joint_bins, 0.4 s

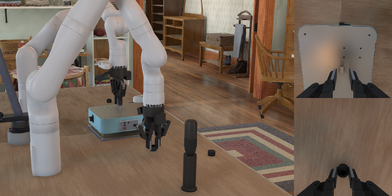R joints 2 33 0 119 0 28 100, 435 -318 52, 0 0 -100, 98 20 0, 26. L joints 5 48 -62 98 47 64 93, 404 29 131, 0 0 -100, -9 100 0, 30. Camera -65 -1672 565, 32 92 -24, 94 -33 1

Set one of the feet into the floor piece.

161 98 127 131 129 154 94 72 92 105 122 139 107 129 119 127
